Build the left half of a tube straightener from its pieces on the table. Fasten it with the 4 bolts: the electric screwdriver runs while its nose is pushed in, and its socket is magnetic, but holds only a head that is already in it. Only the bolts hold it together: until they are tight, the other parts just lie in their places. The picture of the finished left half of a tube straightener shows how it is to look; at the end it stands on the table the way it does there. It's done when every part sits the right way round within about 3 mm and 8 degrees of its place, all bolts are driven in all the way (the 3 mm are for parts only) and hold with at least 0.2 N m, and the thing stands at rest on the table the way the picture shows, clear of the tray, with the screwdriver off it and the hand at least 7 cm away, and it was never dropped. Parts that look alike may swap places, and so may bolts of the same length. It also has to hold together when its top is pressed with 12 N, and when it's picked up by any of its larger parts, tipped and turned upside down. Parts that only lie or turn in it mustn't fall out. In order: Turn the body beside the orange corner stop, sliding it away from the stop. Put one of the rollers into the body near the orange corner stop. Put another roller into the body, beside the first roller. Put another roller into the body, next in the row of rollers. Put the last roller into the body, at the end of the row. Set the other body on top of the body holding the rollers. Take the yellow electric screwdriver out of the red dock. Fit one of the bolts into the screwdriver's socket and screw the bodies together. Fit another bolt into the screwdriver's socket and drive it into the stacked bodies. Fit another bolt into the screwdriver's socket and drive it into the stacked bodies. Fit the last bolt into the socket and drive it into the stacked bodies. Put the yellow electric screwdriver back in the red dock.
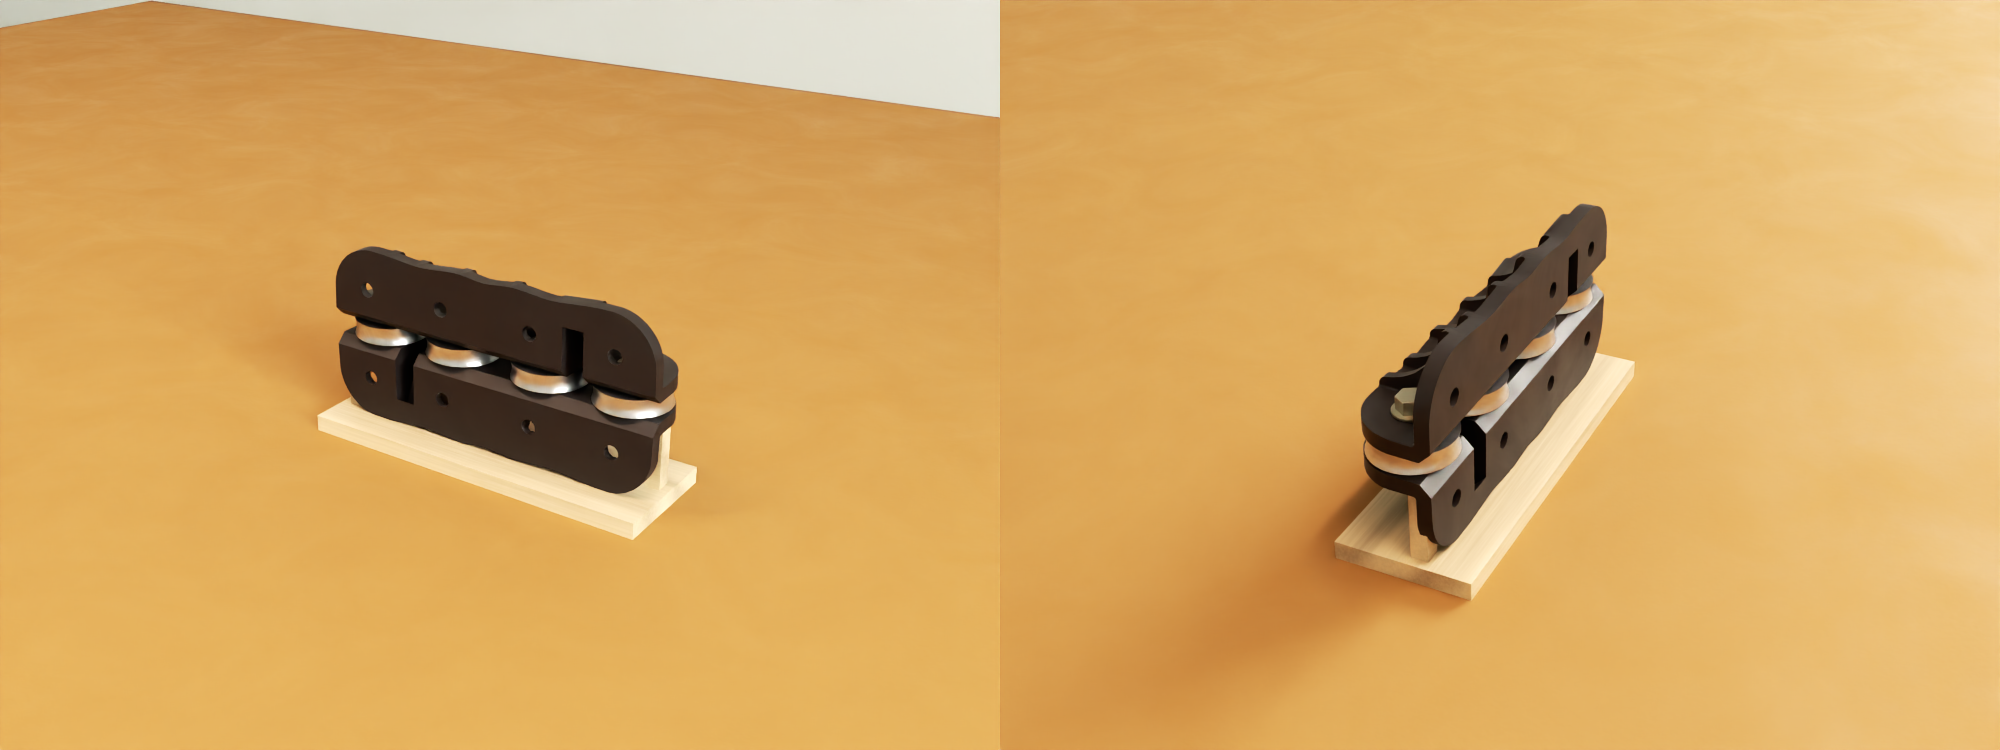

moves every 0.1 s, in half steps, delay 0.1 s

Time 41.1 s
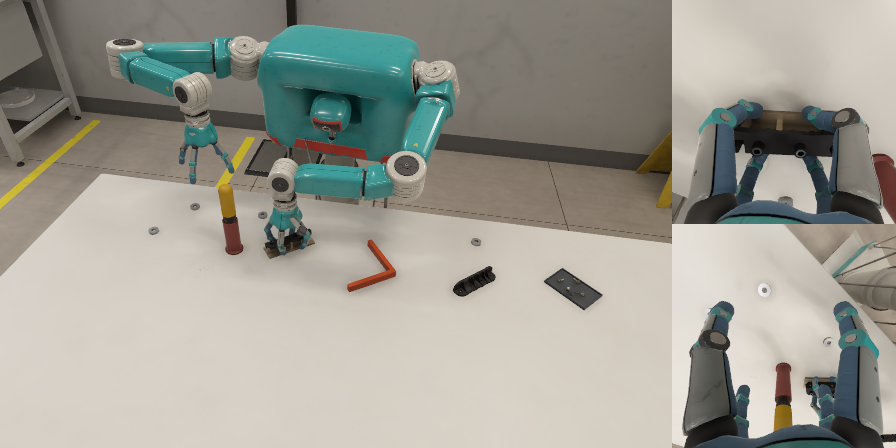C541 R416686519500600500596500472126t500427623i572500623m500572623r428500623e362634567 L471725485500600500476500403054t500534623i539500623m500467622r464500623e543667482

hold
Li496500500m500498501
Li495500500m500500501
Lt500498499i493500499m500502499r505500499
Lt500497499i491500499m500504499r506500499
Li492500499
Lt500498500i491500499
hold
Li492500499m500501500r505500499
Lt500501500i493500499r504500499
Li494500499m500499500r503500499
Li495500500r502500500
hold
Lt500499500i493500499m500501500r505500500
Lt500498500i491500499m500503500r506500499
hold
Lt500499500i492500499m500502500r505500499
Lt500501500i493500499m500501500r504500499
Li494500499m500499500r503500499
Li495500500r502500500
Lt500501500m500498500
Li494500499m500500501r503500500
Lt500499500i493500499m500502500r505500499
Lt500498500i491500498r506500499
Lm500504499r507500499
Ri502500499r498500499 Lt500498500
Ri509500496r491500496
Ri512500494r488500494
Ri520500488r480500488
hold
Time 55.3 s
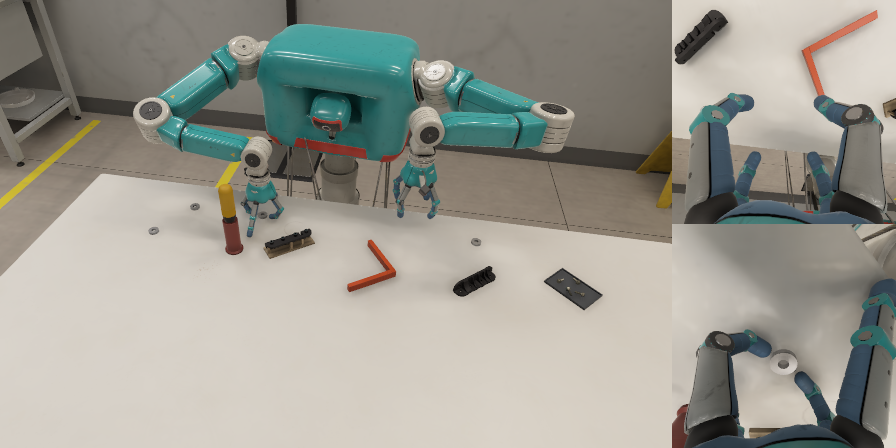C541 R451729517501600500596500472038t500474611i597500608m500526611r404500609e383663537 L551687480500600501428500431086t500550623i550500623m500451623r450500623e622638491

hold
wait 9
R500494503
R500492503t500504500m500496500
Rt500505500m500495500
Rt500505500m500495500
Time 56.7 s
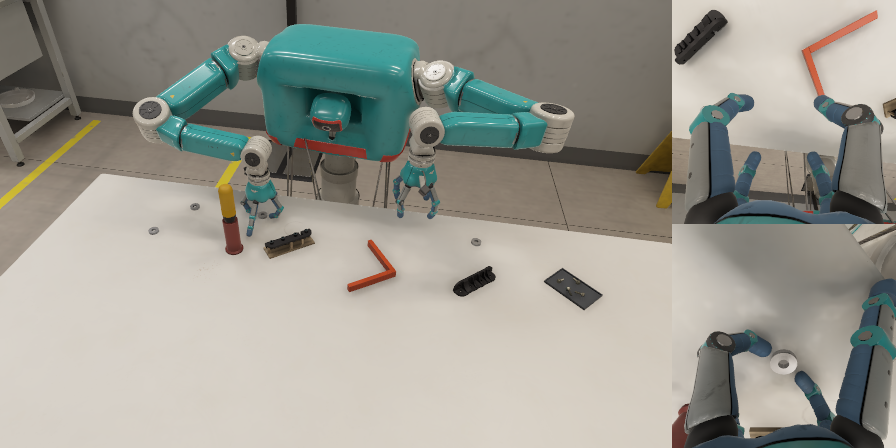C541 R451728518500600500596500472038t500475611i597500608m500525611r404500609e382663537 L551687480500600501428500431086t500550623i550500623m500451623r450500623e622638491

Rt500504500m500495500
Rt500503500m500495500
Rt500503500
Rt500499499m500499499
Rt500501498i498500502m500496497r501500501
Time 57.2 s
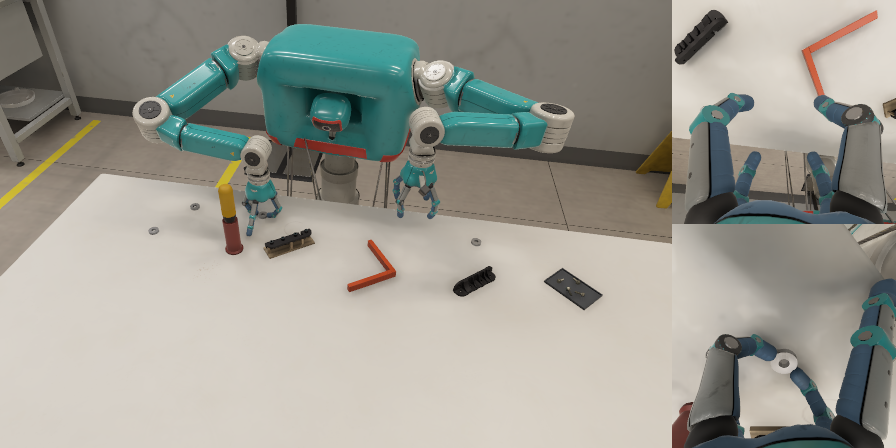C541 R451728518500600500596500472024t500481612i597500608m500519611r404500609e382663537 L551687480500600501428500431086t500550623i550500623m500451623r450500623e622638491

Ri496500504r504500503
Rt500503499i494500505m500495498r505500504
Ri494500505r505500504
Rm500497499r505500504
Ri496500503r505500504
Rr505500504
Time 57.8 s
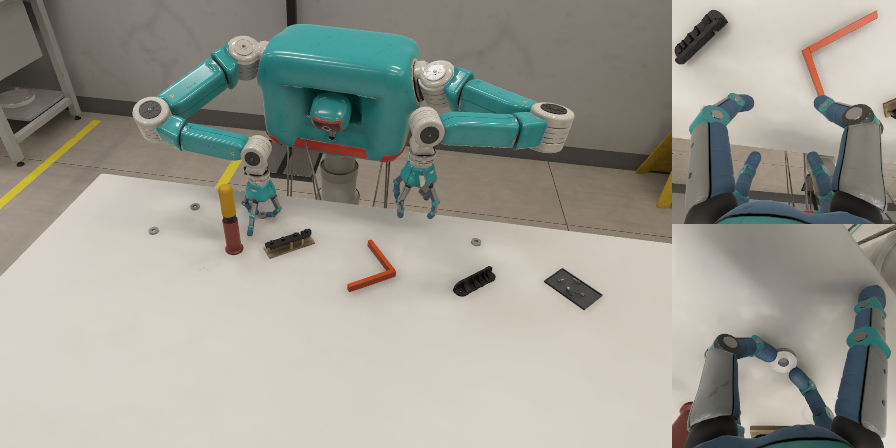C541 R451728518500600500596500472022t500481610i591500613m500517610r409500613e382663537 L551687480500600501428500431086t500550623i550500623m500451623r450500623e622638491

Rr503500502
R500494500i498500501r501500501
R499488502
R500482503i498500502m500496499r499500499
R502476501i497500502
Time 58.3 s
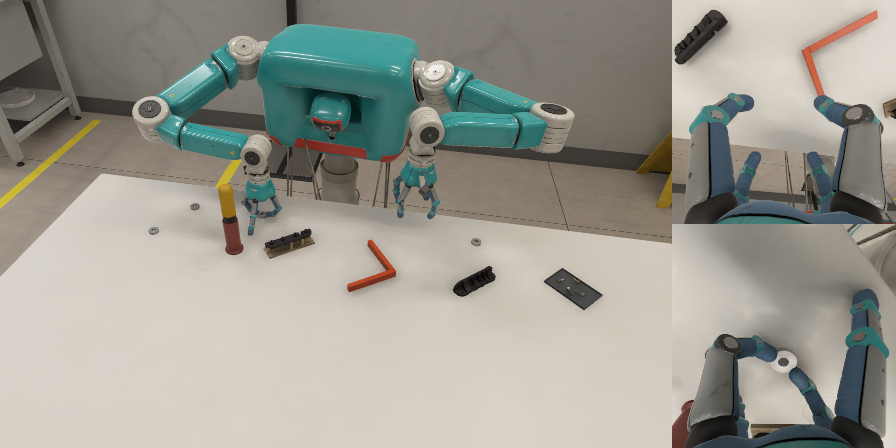C541 R451727518500600500596500472022t500482611i587500616m500517610r414500617e382662537 L551687480500600501428500431086t500550623i550500623m500451623r450500623e622639491

R500474500t500503499
R499476502i499500500m500496498
R499484502i499500500
Ri499500501m500495497
Rt500503498i498500501
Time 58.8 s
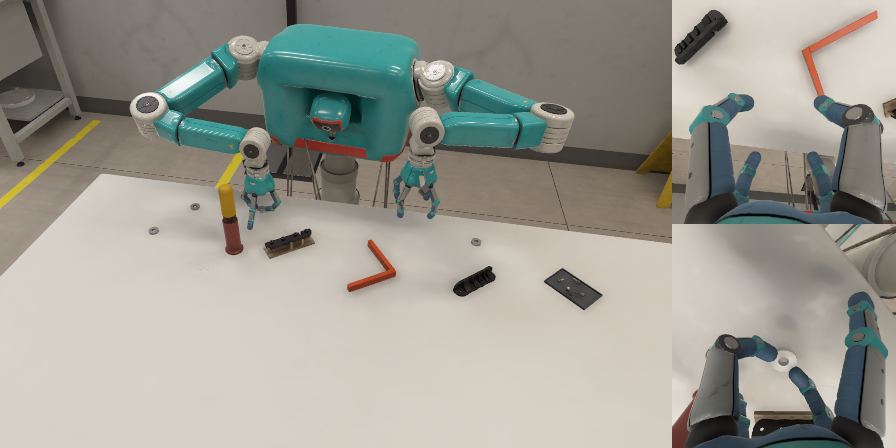C541 R451722518500600500596500472022t500482611i584500617m500517611r416500618e382659537 L551687480500600501428500431086t500550623i550500623m500451623r450500623e622638491

hold
Ri499500500
hold
Rm500495498
hold
Ri499500501
Rm500495497
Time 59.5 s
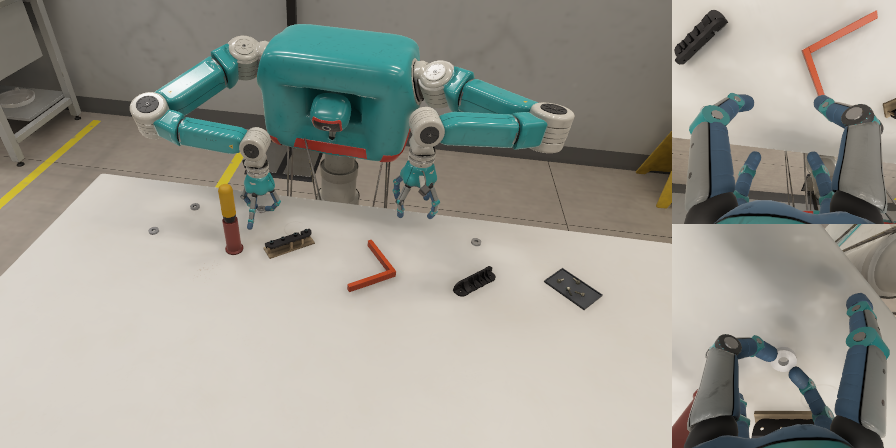C541 R451722518500600500596500472022t500482611i583500618m500517611r416500618e382659537 L551687480500600501428500431086t500550623i550500623m500451623r450500623e622638491

hold
hold
hold
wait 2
R502494501
R503482500499502502500
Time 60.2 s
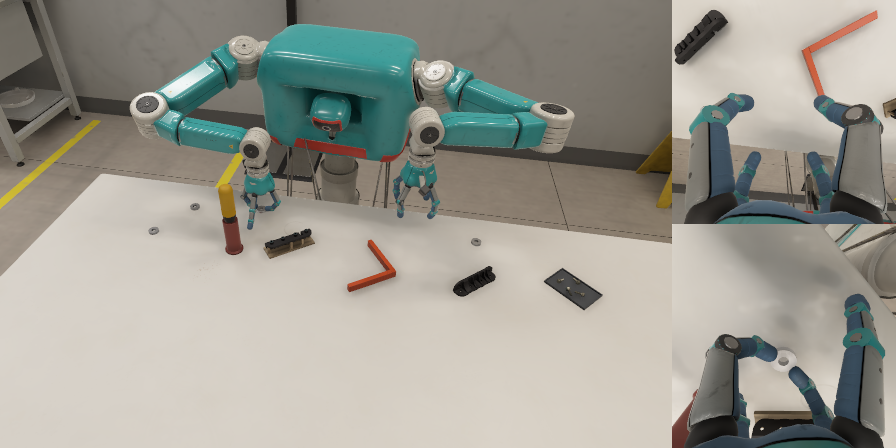C541 R451722518500600500596500472022t500482611i582500619m500517611r416500618e382659537 L551687480500600501428500431086t500550623i550500623m500451623r450500623e622638491

R507464498500506503500
R520458485505524504500
R538464469509544505500
R547472461512554507500
R549478460511556509500
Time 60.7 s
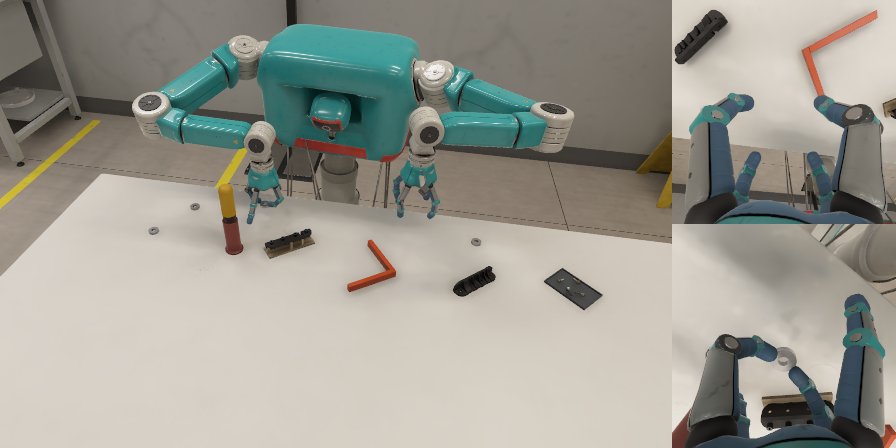C541 R455715514498600504590503456022t500482611i582500619m500517611r416500618e387657531 L551687480500600501428500431086t500550623i550500623m500451623r450500623e622638491

R549482460511556509500
R549484460512558507500
R550482458511558506500
R549482460509556508500
R547484461511556509500
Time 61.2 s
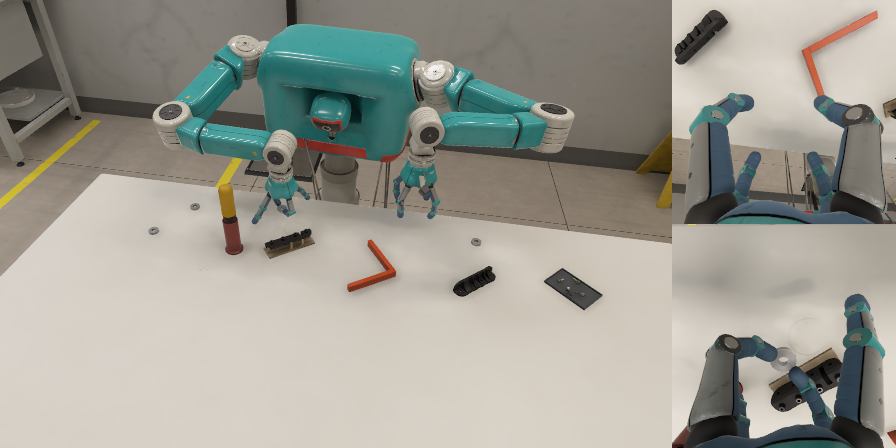C541 R468711503496599517554516417022t500482611i582500619m500517611r416500618e403658520 L551687480500600501428500431086t500550623i550500623m500451623r450500623e622638491

R547486461511558509500
R547490461512558507500
R547494461511556506500
R535508469508542506500
R520524482505526504500
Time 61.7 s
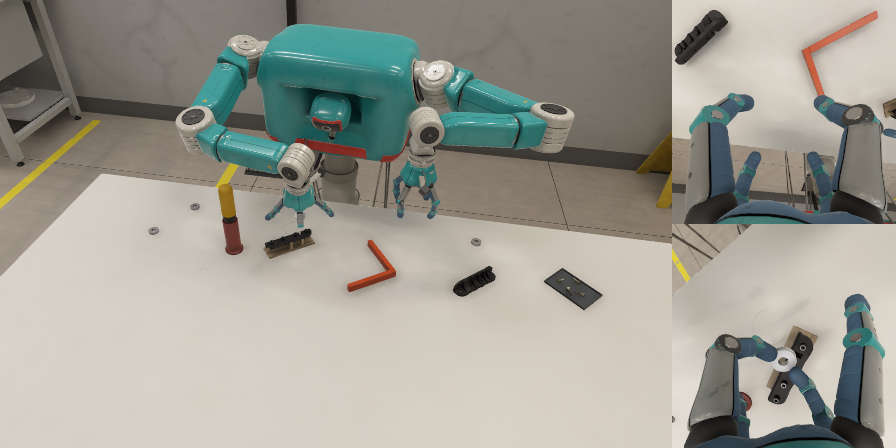C541 R481709492501596529503529404022t500482611i582500619m500517611r416500618e419658514 L551687480500600501428500431086t500550623i550500623m500451623r450500623e622638491

R508530494502512501500
R503524500
R502512501
R502502501
hold
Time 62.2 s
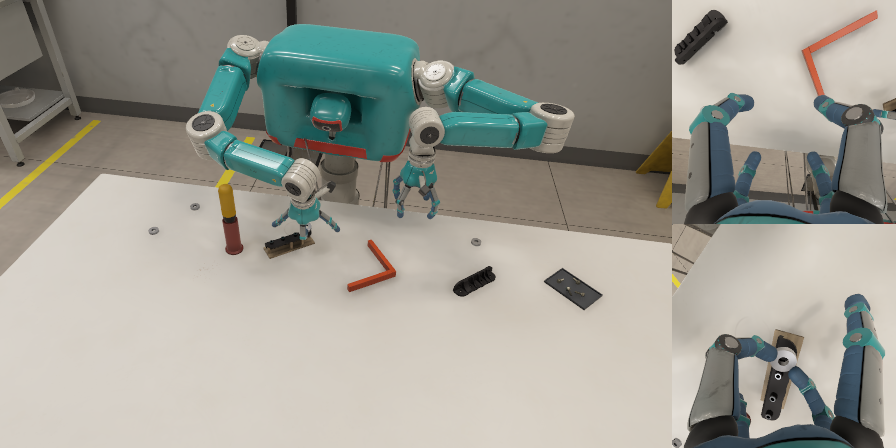C541 R484715490503595531491531405022t500482611i582500619m500517611r416500618e423661514 L551687480500600501428500431086t500550623i550500623m500451623r450500623e622638491

hold
hold
hold
hold
hold
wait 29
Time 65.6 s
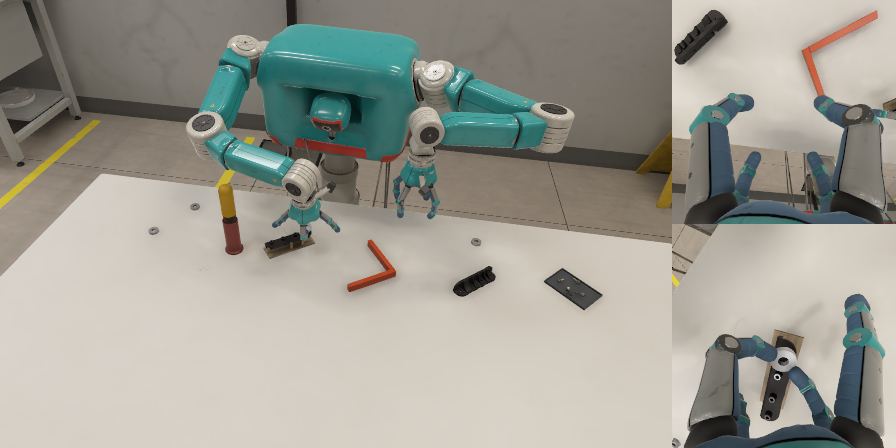C541 R484715490503595531491531405022t500482611i582500619m500517611r416500618e423661514 L551687480500600501428500431086t500550623i550500623m500451623r450500623e622638491

hold
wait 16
R499500502
R499506502500498500500
R499506502
R500504503
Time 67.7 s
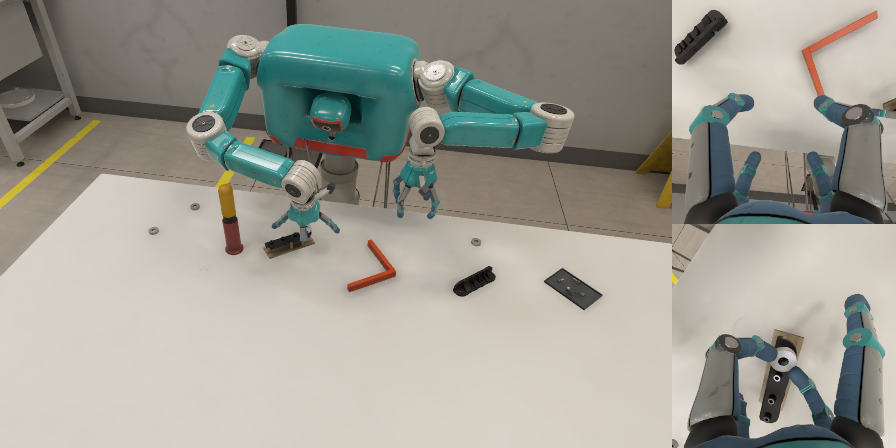C541 R484716490503595531492531405022t500482611i582500619m500517611r416500618e423661515 L551687480500600501428500431086t500550623i550500623m500451623r450500623e622638491

R500502503
hold
hold
R500498503
hold
R499498504497500500500
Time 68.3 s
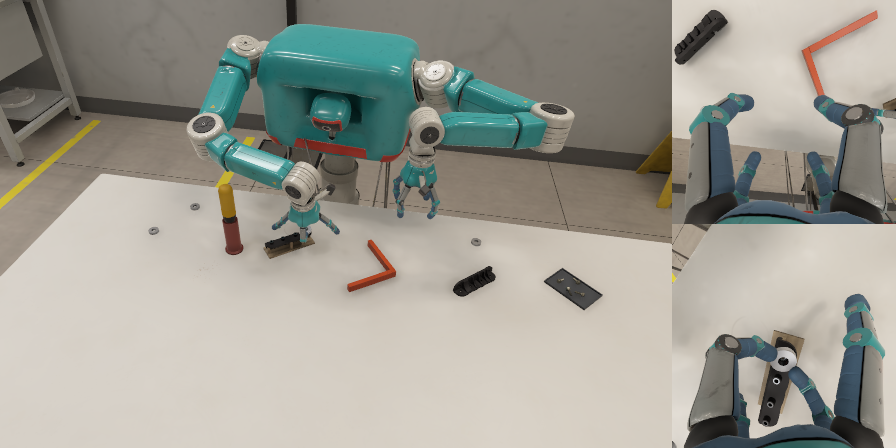C541 R484717490503595531492531405022t500482611i582500619m500517611r416500618e423662515 L551687480500600501428500431086t500550623i550500623m500451623r450500623e622638491

R501496506486500501500e484490500
R499496507475500503500
R501496508469500503500
R501500508470500502500
R502504504476500501500
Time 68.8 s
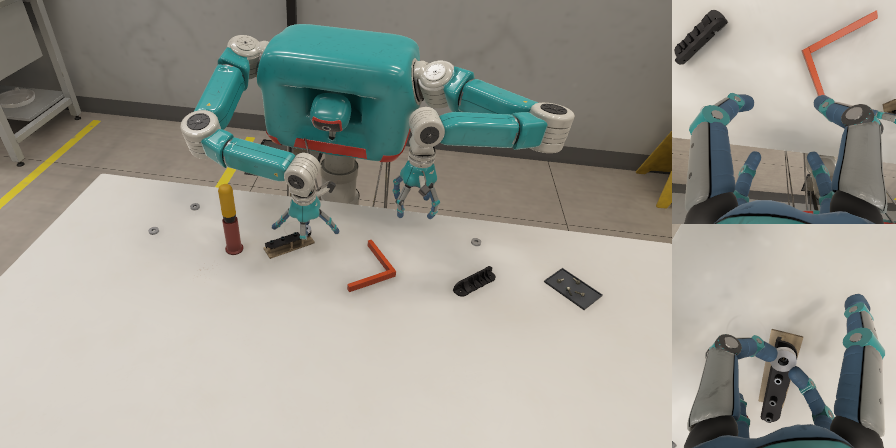C541 R484718491501599515492516402022t500482611i582500619m500517611r416500618e419660515 L551687480500600501428500431086t500550623i550500623m500451623r450500623e622638491

R500506503486500501500t500502499
R500502500494500501500t500501499m500498499r499500499
R500498500t500499500m500501500r499500500
Rt500498500m500503501
Rt500497500m500504501
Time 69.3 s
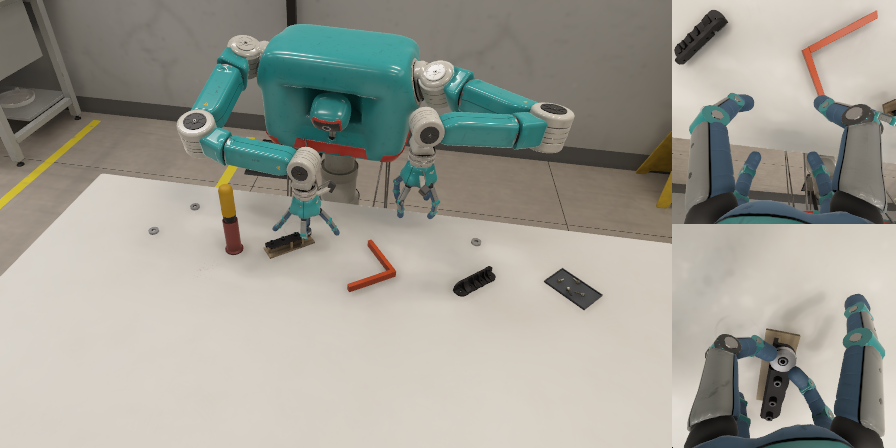C541 R484719491500600504492504400022t500481611i582500619m500516611r417500619e417661516 L551687480500600501428500431086t500550623i550500623m500451623r450500623e622638491

Rt500495500i501500499m500506500
Ri508500495m500506500r494500496
Ri511500493r491500494
Ri511500492
Ri508500494
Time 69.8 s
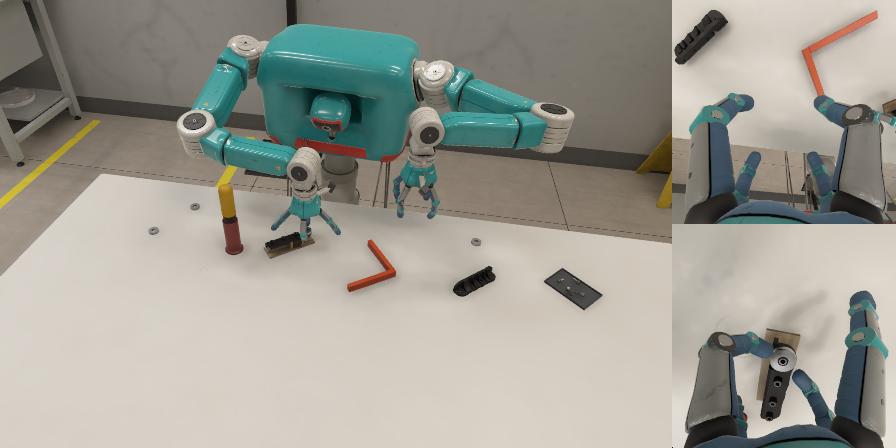C541 R484719491500600504492504400034t500476611i588500616m500523611r411500615e417661516 L551687480500600501428500431086t500550623i550500623m500451623r450500623e622638491

Rr497500497
Rr497500497
Ri503500497r494500495
Rr495500495
hold
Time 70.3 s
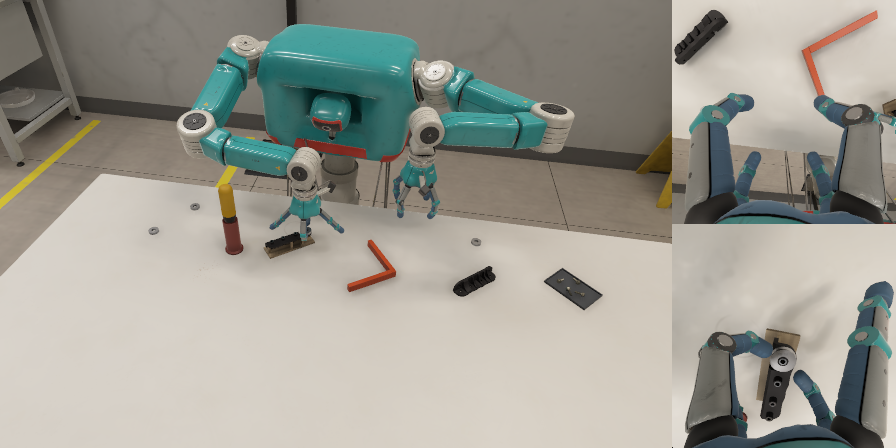C541 R484719491500600504492504400035t500476611i595500610m500524611r409500613e417661516 L551687480500600501428500431086t500550623i550500623m500451623r450500623e622638491

Rr497500497
Ri502500498
hold
Ri502500498
hold
Ri502500498
hold
Ri502500498
Ri502500498
Ri502500498
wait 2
Ri504500497
hold
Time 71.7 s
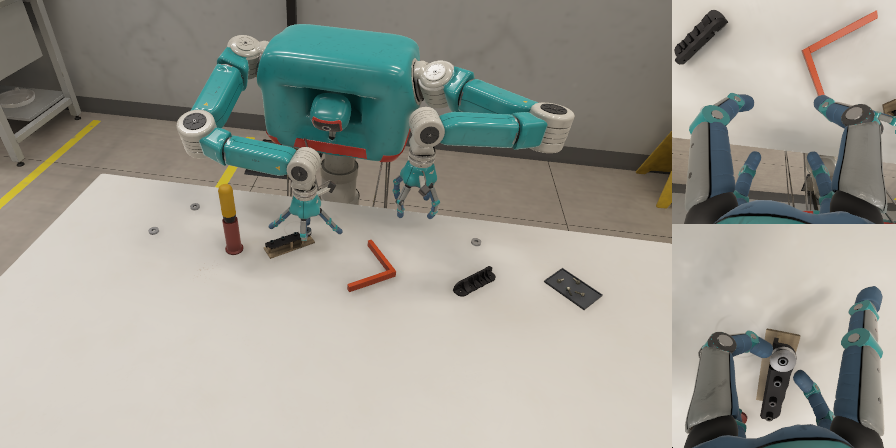C541 R484719491501600504492504400035t500476611i590500614m500524611r407500611e417661516 L551687480500600501428500431086t500550623i550500623m500451623r450500623e622638491

hold
Ri503500497
Ri503500497
Ri503500497
Ri502500498
hold
hold
Ri502500498
Ri504500496
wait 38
R500492503
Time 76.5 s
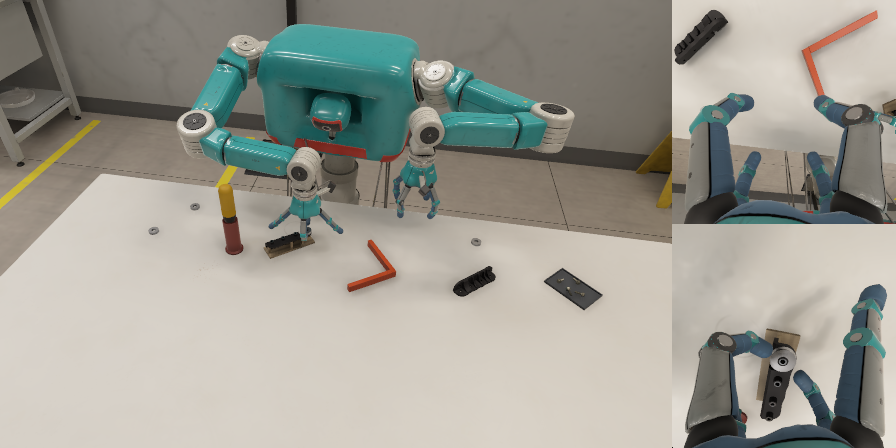C541 R484719491500600504492504400035t500476611i592500612m500524611r407500611e417661516 L551687480500600501428500431086t500550623i550500623m500451623r450500623e622638491

R500488503
R500484500
R500480500
R499470502t500499500m500501500
R499456502
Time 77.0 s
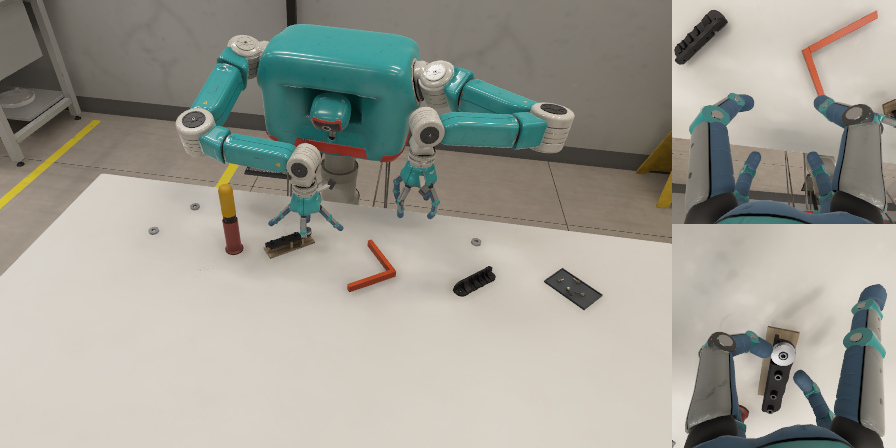C541 R484716491501600504492504400035t500476611i592500612m500524611r407500611e416659516 L551687480500600501428500431086t500550623i550500623m500451623r450500623e622638491

R491440505m500502500
R477424512m500501500
R465412518499500502500
R458408520
R455408520e456446510
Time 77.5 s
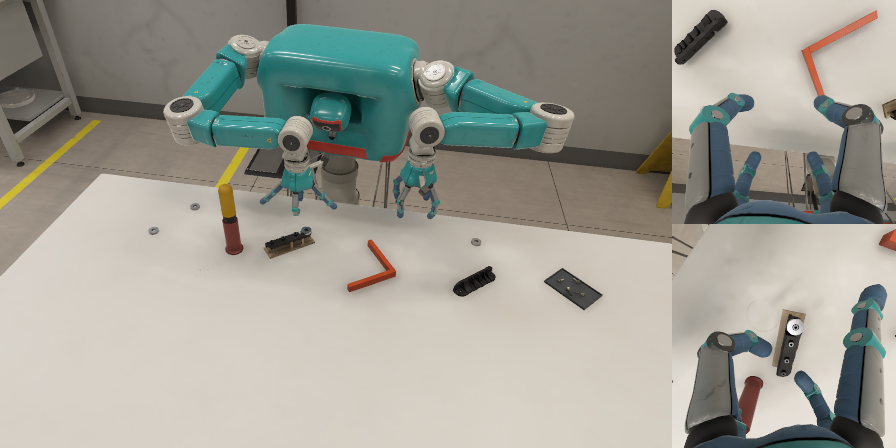C541 R478698493500600503492503400038t500475611i592500612m500525612r406500611e411651515 L551687480500600501428500431086t500550623i550500623m500451623r450500623e622638491

R451410522500502500500
R448412522e448426522
R441416524
R432430527
R420450528500500500500e432468548
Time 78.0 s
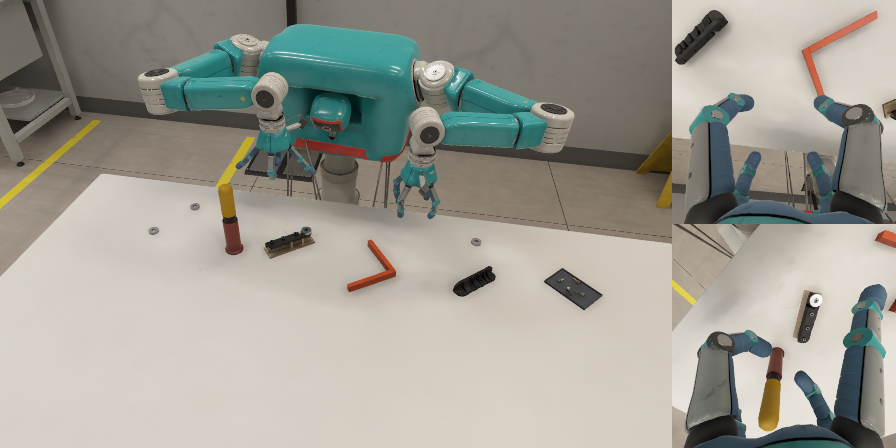C541 R464675499500600502491502400038t500475611i592500612m500525612r406500611e398634521 L551687480500600501428500431086t500550623i550500623m500451623r450500623e622638491

R410470527e424460564
R405486528499500502500
R402496525
R401498520500502500500
R403506521500502500500
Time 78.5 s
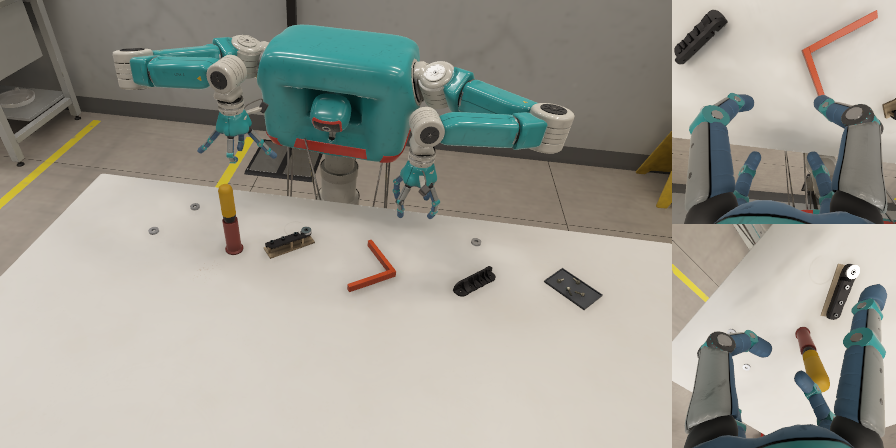C541 R438670506500600501491501400038t500475611i592500612m500525612r406500611e378628538 L551687480500600501428500431086t500550623i550500623m500451623r450500623e622639491

R407520525e446500588
R416540530499500502500
R429558533
R442570536
R453578539
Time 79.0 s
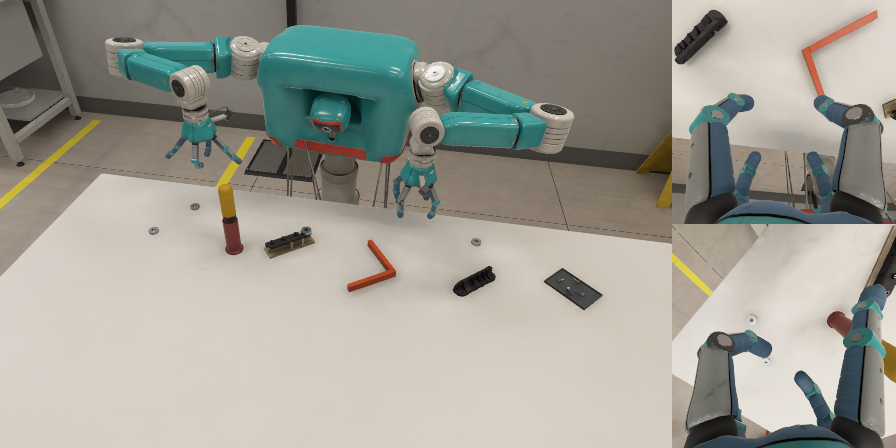C541 R416681513500600501490501401038t500475611i592500612m500525612r406500611e364630561 L551687480500600501428500431086t500550623i550500623m500451623r450500623e622639491

R457582540
R460584540
R462580536497502500500
R466576532
R474570525
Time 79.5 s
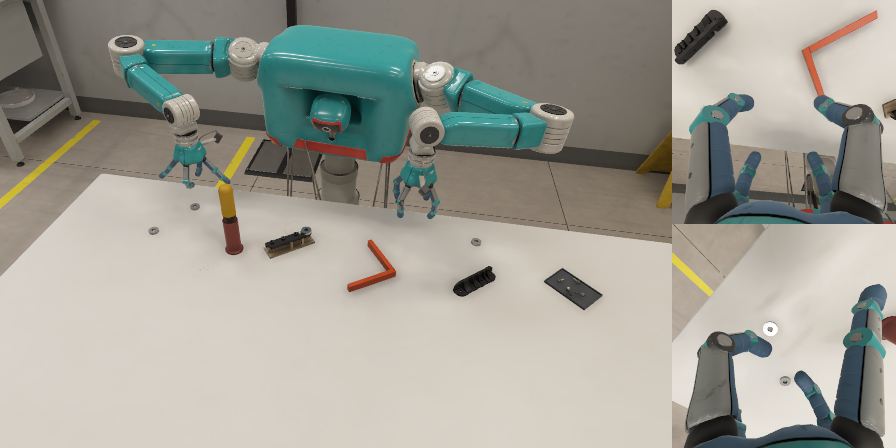C541 R405704523500600500489500401038t500475611i592500612m500525612r406500611e360636577 L551687480500600501428500431086t500550623i550500623m500451623r450500623e622639491

R483562517
R492550509
R497536503
R502520501
R502506501
